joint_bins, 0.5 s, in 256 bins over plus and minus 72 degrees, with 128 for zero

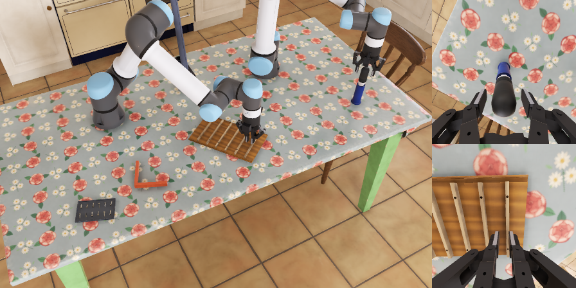R joints 37 34 89 123 90 90, 511 87 822, 1 1 -100, 80 60 1, 16. L joints -50 2 112 114 90 -102, 469 694 946, 0 0 -100, -79 -62 0, 60. Camera 1603 -564 2151, -62 28 -73, 42 91 -1

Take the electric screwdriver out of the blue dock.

112 109 154 136 125 146 48 128 128 128 129 128 128 79
